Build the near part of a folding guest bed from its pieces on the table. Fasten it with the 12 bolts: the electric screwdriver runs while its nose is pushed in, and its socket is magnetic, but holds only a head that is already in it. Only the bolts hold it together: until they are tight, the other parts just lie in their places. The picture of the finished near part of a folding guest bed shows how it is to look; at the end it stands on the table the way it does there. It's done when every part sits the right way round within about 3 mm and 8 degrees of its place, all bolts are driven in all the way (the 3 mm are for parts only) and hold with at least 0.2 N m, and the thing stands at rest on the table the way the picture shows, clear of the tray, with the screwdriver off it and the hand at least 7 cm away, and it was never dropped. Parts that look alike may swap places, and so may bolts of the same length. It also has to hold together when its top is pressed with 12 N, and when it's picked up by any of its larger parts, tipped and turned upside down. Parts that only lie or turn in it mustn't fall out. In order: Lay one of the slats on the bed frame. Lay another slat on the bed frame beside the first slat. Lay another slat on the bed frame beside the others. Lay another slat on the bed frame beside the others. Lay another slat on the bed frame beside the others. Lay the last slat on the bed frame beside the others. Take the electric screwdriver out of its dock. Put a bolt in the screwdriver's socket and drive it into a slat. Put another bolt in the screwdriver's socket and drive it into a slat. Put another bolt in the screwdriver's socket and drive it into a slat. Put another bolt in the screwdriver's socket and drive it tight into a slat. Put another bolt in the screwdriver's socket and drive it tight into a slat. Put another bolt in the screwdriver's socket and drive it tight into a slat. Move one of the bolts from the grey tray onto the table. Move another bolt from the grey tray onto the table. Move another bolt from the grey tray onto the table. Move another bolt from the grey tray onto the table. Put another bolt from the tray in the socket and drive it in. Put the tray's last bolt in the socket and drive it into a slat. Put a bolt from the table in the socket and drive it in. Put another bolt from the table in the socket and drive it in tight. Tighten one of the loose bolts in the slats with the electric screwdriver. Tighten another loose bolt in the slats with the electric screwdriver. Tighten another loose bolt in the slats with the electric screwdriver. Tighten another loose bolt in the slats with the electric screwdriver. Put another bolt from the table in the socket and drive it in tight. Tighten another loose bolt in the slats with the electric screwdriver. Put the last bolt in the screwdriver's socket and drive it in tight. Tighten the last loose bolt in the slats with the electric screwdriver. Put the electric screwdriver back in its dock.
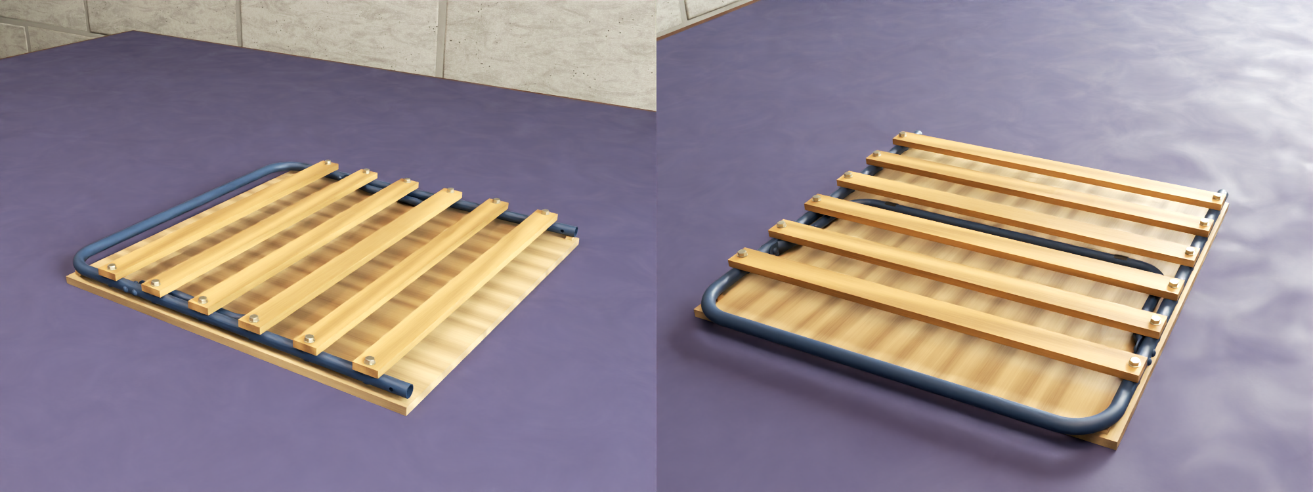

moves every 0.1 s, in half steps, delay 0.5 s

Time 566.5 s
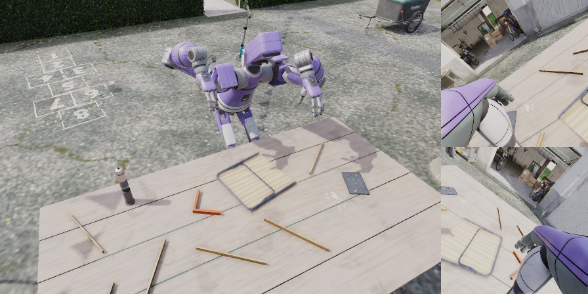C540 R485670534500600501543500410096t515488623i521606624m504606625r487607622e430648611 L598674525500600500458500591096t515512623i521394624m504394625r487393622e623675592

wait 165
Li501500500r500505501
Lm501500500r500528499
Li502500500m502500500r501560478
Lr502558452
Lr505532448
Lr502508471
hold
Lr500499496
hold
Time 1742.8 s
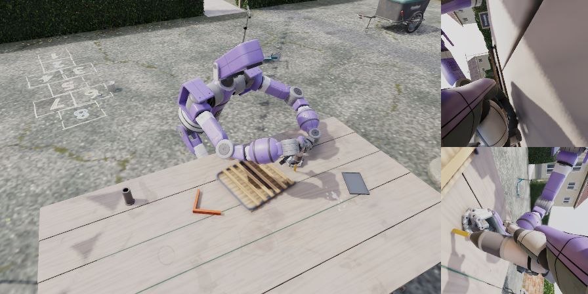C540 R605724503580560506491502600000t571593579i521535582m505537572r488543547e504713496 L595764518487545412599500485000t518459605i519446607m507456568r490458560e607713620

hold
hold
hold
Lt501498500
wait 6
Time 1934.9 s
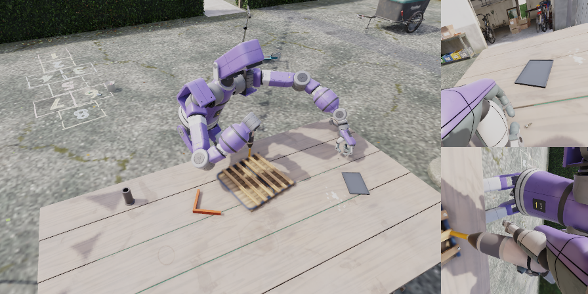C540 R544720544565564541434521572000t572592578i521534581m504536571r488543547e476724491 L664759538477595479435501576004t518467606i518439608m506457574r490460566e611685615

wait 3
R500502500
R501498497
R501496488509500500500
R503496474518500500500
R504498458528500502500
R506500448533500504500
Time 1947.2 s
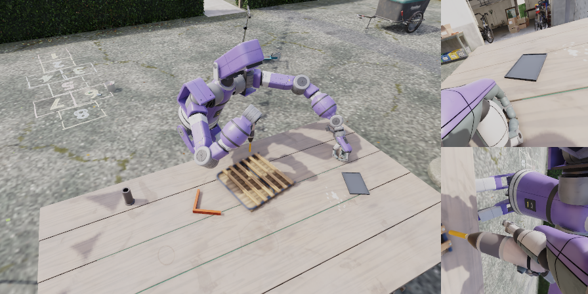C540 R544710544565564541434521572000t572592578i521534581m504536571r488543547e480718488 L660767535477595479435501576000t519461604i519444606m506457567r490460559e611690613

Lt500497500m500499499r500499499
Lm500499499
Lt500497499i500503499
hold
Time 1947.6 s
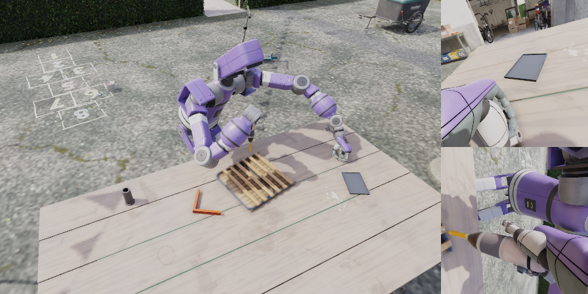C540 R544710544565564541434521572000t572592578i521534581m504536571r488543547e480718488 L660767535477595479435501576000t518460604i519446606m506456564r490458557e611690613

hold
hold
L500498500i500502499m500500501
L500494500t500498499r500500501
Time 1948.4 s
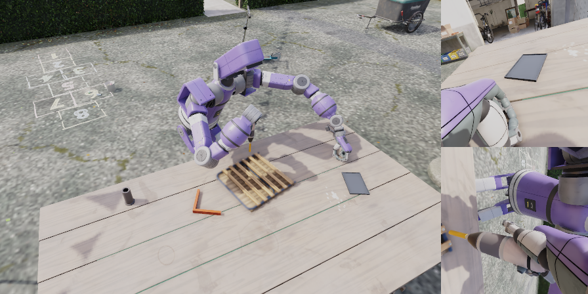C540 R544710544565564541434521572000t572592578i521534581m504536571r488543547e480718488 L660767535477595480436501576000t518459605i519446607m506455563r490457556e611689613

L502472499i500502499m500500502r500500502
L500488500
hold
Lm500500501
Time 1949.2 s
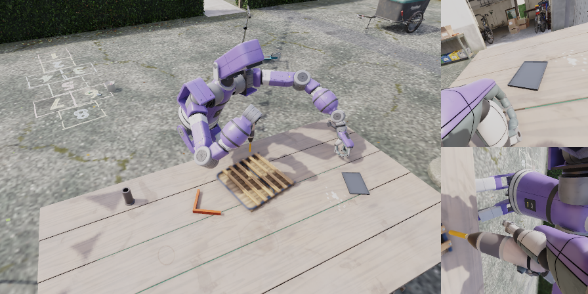C540 R544710544565564541434521572000t572592578i521534581m504536571r488543547e480718488 L660759535477595479435501576000t518459606i519446607m506456567r490458560e611684614

hold
hold
Lr500501501
hold
Lm500500501
hold
hold
Lt501499499
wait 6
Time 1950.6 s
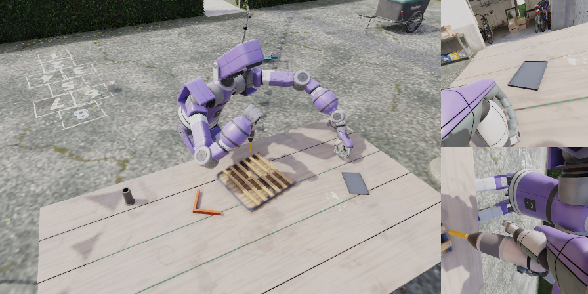C540 R544710544565564541434521572000t572592578i521534581m504536571r488543547e480718488 L660759535477595479435501576000t518460605i519446607m507456568r490459561e611684614

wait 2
R502494495 L499492503502502499500
R509484476501502502500 L493474508505510496500
R516474455501506502500 L487454515506520490500
R527470436501510502500 L478444524510532484500
R535470424502512504500 L469444528512542479500
R542474416504514503500 L461454530512550474500
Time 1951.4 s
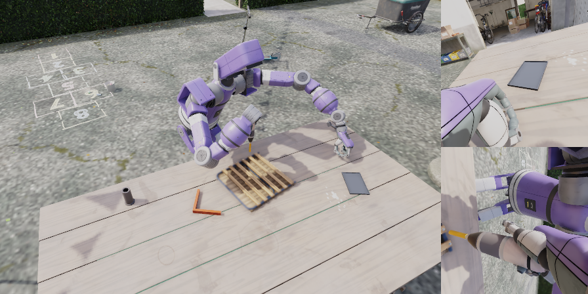C540 R545709543565564541434521572000t572592578i521534581m504536571r488543547e480718488 L660759535477595480436500577000t519460605i519447607m507456568r490459561e611683614

R547480413504514503500 L456468528511554472500
R551484412504516503500e519470493 L450476526510558469500e497488550
R555488416504518503500e513458490 L450484521507556468500e498506552
R562490420504522503500e516454492 L450488517502556468500
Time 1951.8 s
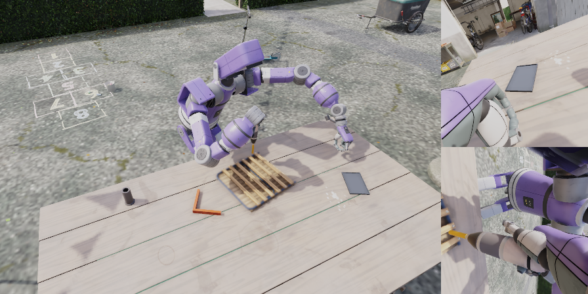C540 R550704531567564538438519577000t572592578i521534581m504536571r488543547e481713487 L656748540485598490454501589000t519460605i519447607m507456568r490459561e611674621

R567492422505524502500 L449490513499556470500
R571496431507524501500 L448494507496556469500
R576498442508526503500 L447500505493554470500
R583500456508528503500 L446500503488554470500
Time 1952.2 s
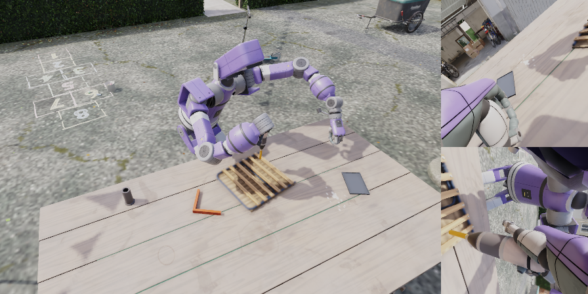C540 R560701512570563534447514583000t572592578i521534581m504536571r488543547e485707485 L647743545506600499492501600000t519460605i519447607m507456568r490459561e611671631

R587506474507530501500e543480515 L447504501487554473500
R592512494509532500500 L446506494483556473500
R586520514509530500500 L447508492480556476500
R576528535506526499500 L448508489478556477500
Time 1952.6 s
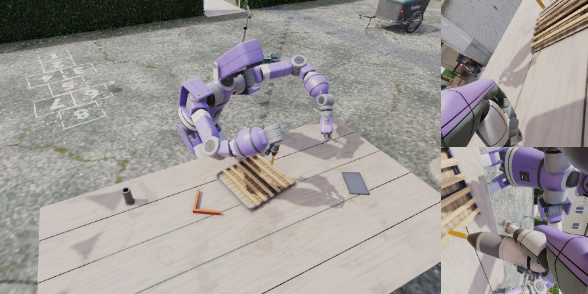C540 R576700497574562526461508592000t572592578i521534581m504536571r488543547e494700486 L637741547528596489534501594000t519460605i519447607m507456568r490459561e609673640

R558538543505522497500 L449510486475556481500
R540538543504516498500 L446514479474556482500
R526538541 L444518476470556483500
R516530534500504500500 L443522469470556488500
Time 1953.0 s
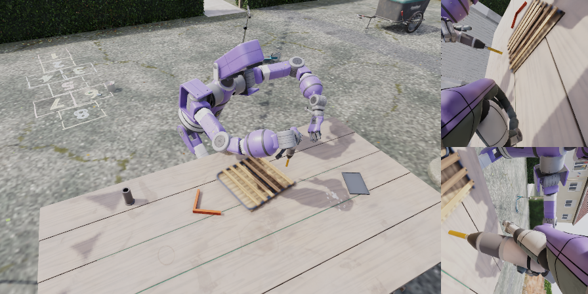C540 R594703494578561515481501598000t572592578i521534581m504536571r488543547e503698491 L626742545537586464568501573000t519460605i519447607m507456568r490459561e609679647

R511526528 L444526467469556490500
R509520523 L445534460468554493500
R506514517 L450542455470548497500
R502506510 L457548452475540499500
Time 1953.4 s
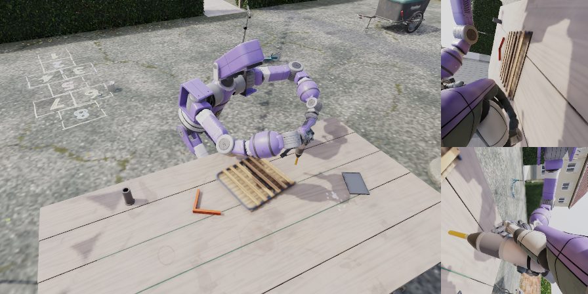C540 R604711502580560508492498600000t572592578i521534581m504536571r488543547e506706494 L614744540527572436592501540000t519460605i519447607m507456568r490459561e609687647

R500500504503500501500 L465548450481532498500
L476544454488518499500
R498498501501500502500 L486538460495508498500
L493530470497502499500e495514461
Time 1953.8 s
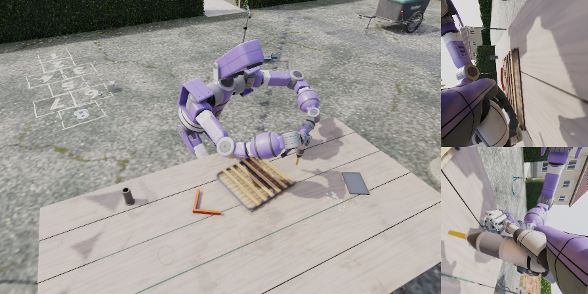C540 R606716507580560507493498600000t572592578i521534581m504536571r488543547e506710495 L601750531501554416600501502000t519460605i519447607m507456568r490459561e609699638

L496522478
L499516485
L498514492
hold
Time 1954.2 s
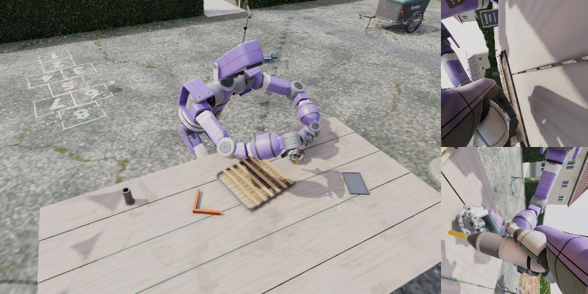C540 R606716508580560507493497600000t572592578i521534581m504536571r488543547e506710496 L595760521487546412599500486000t519460605i519447607m507456568r490459561e608708625

hold
hold
hold
hold
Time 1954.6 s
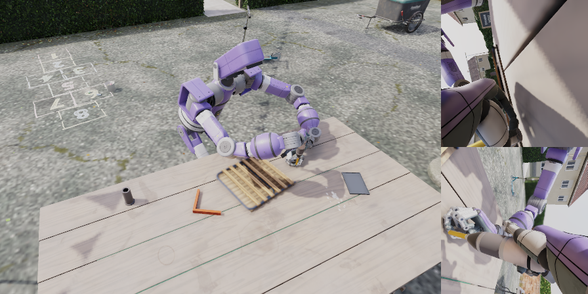C540 R606716508580560507493497600000t572592578i521534581m504536571r488543547e506710496 L594764518487545412599500486000t519460605i519447607m507456568r490459561e607710620

L500500500
hold
L500502500
L500502500500502500500
L500502500
hold
L500502500
L500504500
L500500500t500499500
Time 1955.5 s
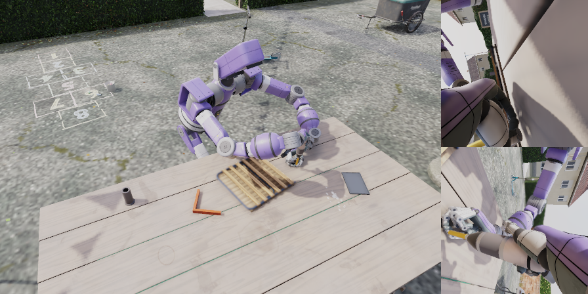C540 R606716508580560507493497600000t572592578i521534581m504536571r488543547e506710496 L595764518487545412599500486000t519460605i519447607m507456568r490459561e607710619

hold
hold
hold
hold
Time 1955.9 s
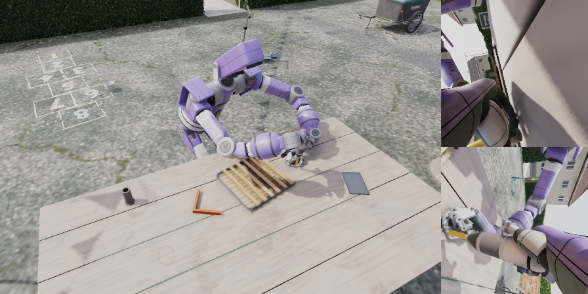C540 R606716508580560507493497600000t572592578i521534581m504536571r488543547e506710496 L595764518487545412599500485000t518460605i519447607m507456568r490459561e607710619

hold
hold
hold
hold
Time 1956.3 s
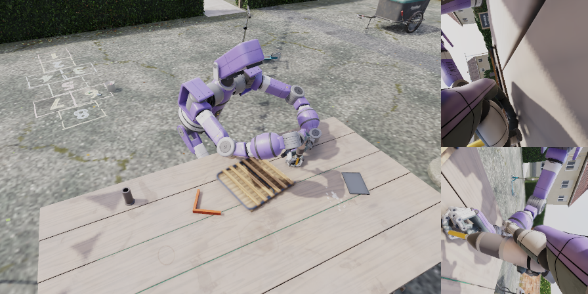C540 R606716508580560507493497600000t572592578i521534581m504536571r488543547e506710496 L595764518487545412599500485000t518460605i519447607m507456568r490459561e607710619

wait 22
R496502502
R494508505 L499502498
R492514506
R491514509
R492512506 L500504500
R495508504
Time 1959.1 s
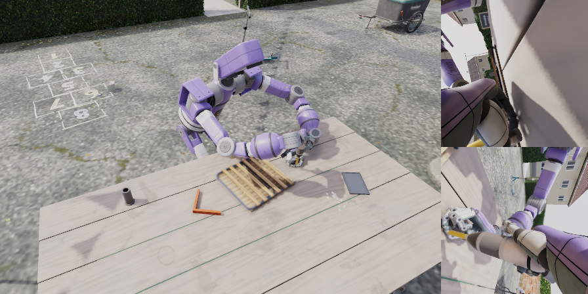C540 R606716508580560507493497600000t572592578i521534581m504536571r488543547e506710496 L595764518487545412599500485000t518460606i519447607m507456568r490459561e607710619

R498508501 L500502500
R500506500
hold
R501500502
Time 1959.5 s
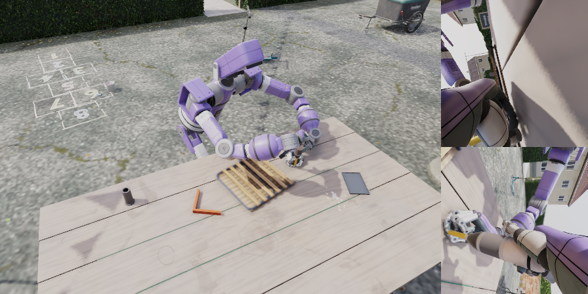C540 R605719509580560507493497600000t572592578i521534581m504536571r488543547e504713496 L595764518487545412599500485000t518460605i519446607m507456568r490459561e607711619

hold
R498500501
R498502501
hold
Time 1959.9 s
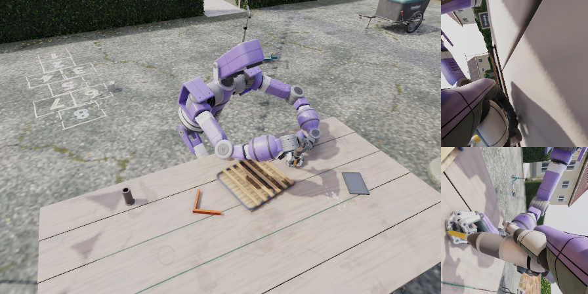C540 R605721510580560507493497600000t572592578i521534581m504536571r488543547e503714496 L595764518487545412599500485000t518459605i519446607m507456568r490459561e607711619

R500502500
hold
R500500500
hold
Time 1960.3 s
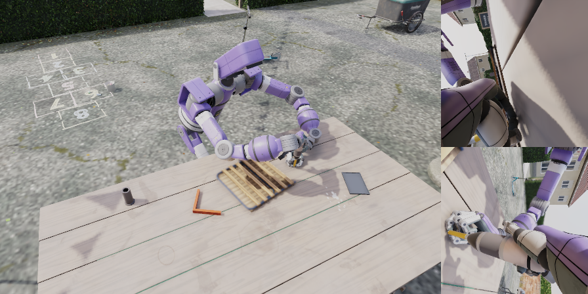C540 R605721510580560507493497600000t572592578i521534581m504536571r488543547e503714496 L595764518487545412599500485000t518460605i519446607m507456568r490459561e607711619

hold
hold
hold
Lt501496499i500503499m500500499r500499499
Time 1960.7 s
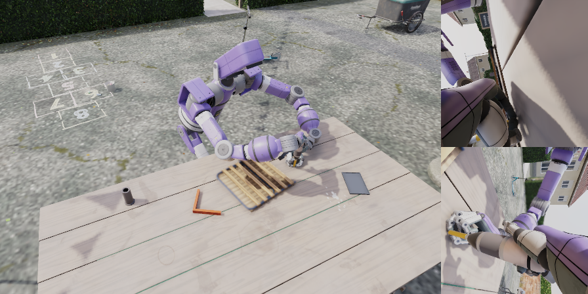C540 R605722510580560507493497600000t572592578i521534581m504536571r488543547e503714496 L595764518487545412599500485000t518460605i519446607m507456568r490459561e607711619

Lt502496498i501504498m500500498r500499498
Lm500500497r500499497
Lt502495498m500500497
Lr500499498
Lm500499498r500499498
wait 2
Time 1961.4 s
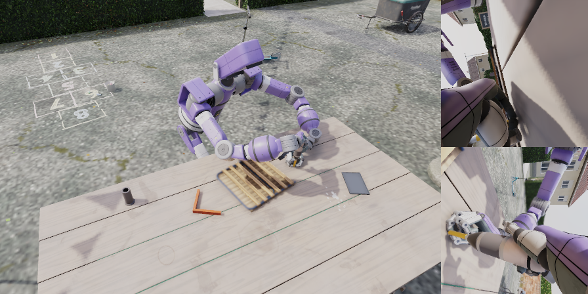C540 R605722510580560507493497600000t572592578i521534581m504536571r488543547e503714496 L595764518487545412599500485000t518459606i519446607m507456567r490458559e607711619

R503502501
R503504501
R501506502
R501508502
hold
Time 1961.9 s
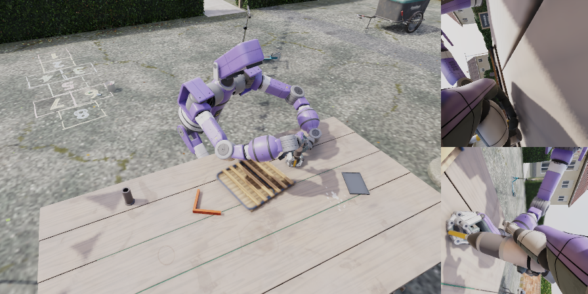C540 R605722510580560507493497600000t572592578i521534581m504536571r488543547e503714496 L595764518487545412599500485000t518459606i519446607m507455563r490457556e607710619

hold
R501506502
hold
hold
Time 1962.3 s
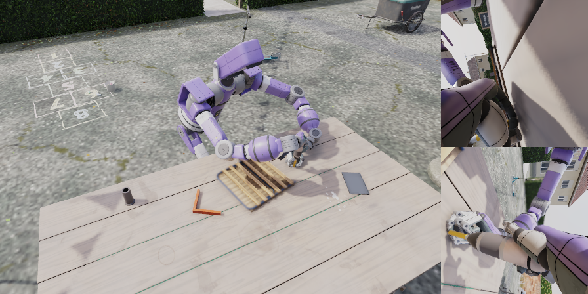C540 R605722510580560507493497600000t572592578i521534581m504536571r488543547e503714496 L595764518487545412599500485000t518459606i519446607m507455563r490457556e607710619

hold
hold
hold
hold
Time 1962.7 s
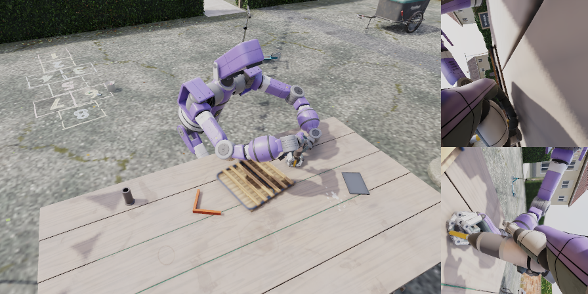C540 R605722510579560508493497600000t572592578i521534581m504536571r488543547e504714496 L595764518487545412599500485000t518459606i519446607m507455563r490457556e607711619

R502502499
R502500499
R500496500
R499494498
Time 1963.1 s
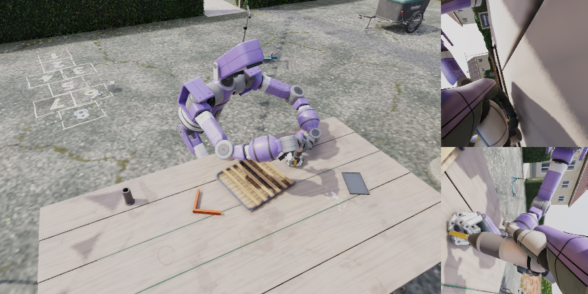C540 R605723510579560508493497600000t572592578i521534581m504536571r488543547e503714496 L595764518487545412599500485000t518459606i519446607m507455563r490457556e607711619

R498490496
R498484496
R498480496 Li501505497
R499478494
R501478493 Lt500497499i500503499
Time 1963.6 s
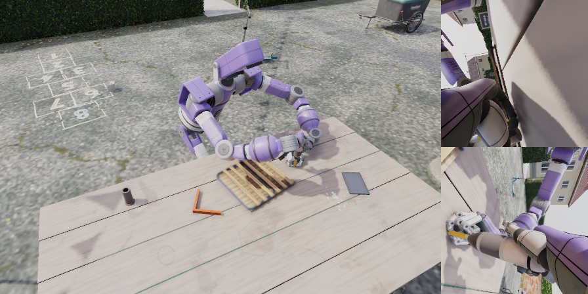C540 R605722510579560508493497600000t572592578i521534581m504536571r488543547e504714496 L595764518487545412599500485000t518459606i519446607m507455563r490457556e607711619

R506478495 L498504501t500497498i500504498
R509480496 Lt500496498
R507488497
hold
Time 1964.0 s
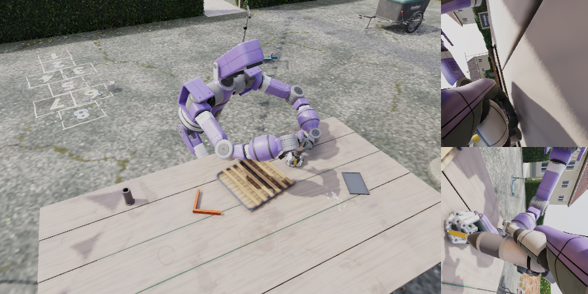C540 R605719509580560507493497600000t572592578i521534581m504536571r488543547e504713496 L595764518487545412599500485000t518458605i520447607m507455563r490457556e607710619

hold
hold
hold
hold
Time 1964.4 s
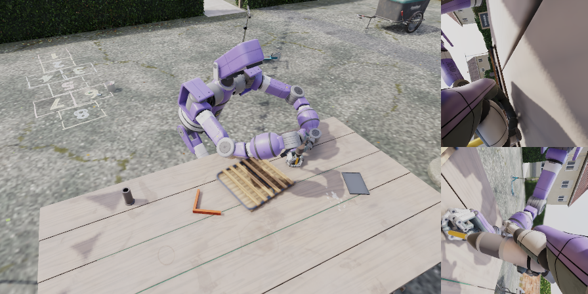C540 R606716508580560507493497600000t572592578i521534581m504536571r488543547e506710496 L595764518487545412599500485000t518458605i519447607m507455563r490457556e607711619

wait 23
L499502503
R497490493 L500494509t500498499i500502499m500500502r500501502
R492482484 L502484519t500501500i500499500m500501507r500501505
R490472474 L505468529t500507501i499494500m500501506r500503509
R487466468 L506458535502500499500t500504501i500497501m500500508
R487460468499502503500 L506446537504496500500t500507501i499494501r500501505
R485456465493504503500 L508436536507494501500t500503500i500497500m500501503
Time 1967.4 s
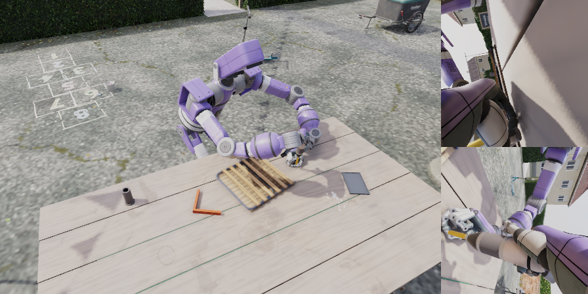C540 R606715508580560507493497600000t572592578i521534581m504536571r488543547e506710496 L595764518487546412599500485000t518458606i519447607m507455564r490457556e607710620

R483462459485508505500 L511422537509490500500t500504500i500497500m499500502
R480476454479512508500 L514418540515486499500i500498500
R482504453477512509500e478480482 L518416547520480499500
R484528457477510509500 L520420552524476500500
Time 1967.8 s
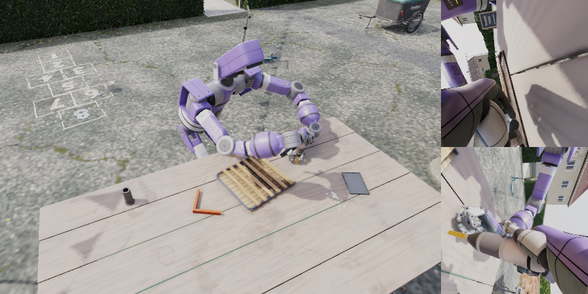C540 R604709501580560507493497600000t572592578i521534581m504536571r488543547e506705494 L596756525488547413599500486000t518464606i519442608m507456573r490460565e609705628

R487540468483508506500 L523424558528474502500e488440559
R491538480490506502500 L526424563529472504500
R497526493496502502500 L526432565529470506500
L529436566530470508500
